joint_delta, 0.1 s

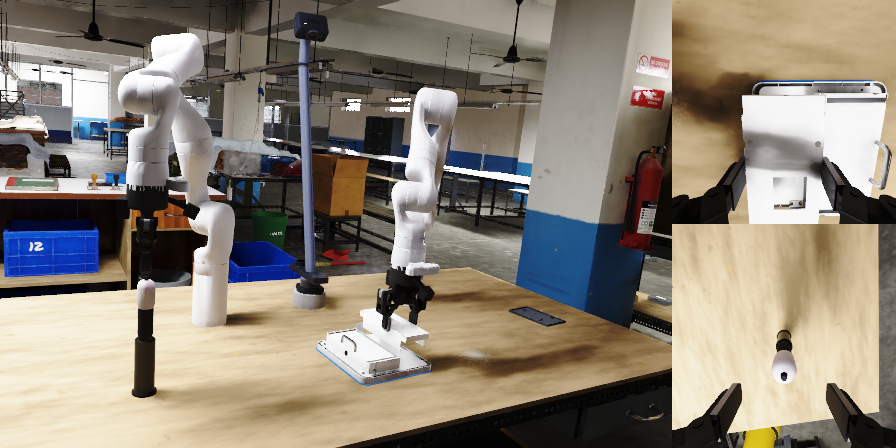R joints -58 19 -33 94 11 70 102, 403 -554 272, 0 0 -100, 99 -17 0, 84. L joints 33 37 -7 98 5 45 -45, 433 35 97, 0 -1 -100, 5 -100 1, 71. Camera 1456 -725 551, -86 47 -18, 47 88 8

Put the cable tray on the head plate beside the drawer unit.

L507516506506504480494490
